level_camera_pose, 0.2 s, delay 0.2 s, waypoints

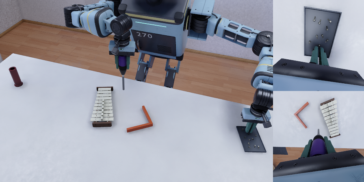R -63 696 956, -1 100 0, -100 -1 7, 38. L 536 940 778, 0 100 0, -99 0 13, 6. Base. Camera 965, 0 67 75, 100 0 0
R484674489499600500400499507038 L634735444500600500401500513006 B500500500

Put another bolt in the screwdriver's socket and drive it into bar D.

R484674489499600501400499507001 L634737444500600500401500513008 B500501500
